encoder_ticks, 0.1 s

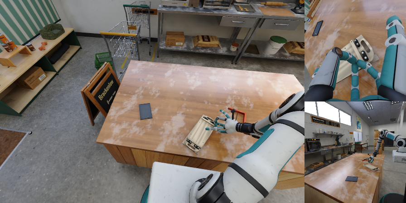R joints 42 58 101 69 57 26, 550 -177 60, 46 64 -62, -36 -50 -79, 4, tips 0 -9 131, 103 -33 137, 7 8 132, -7 8 132, -103 -34 136. Torso joints 720. Base. Camera 17 196 900, 61 9 -78, 15 -99 0
2525,2711,3192,2829,2697,2339,4,0,-9,131,103,-33,137,7,8,132,-7,8,132,-103,-34,136,720,0,0,2048

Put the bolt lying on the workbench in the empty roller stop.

2518,2731,3172,2837,2695,2338,2,0,-8,131,103,-33,137,5,8,131,-5,8,131,-104,-34,136,720,0,0,2048
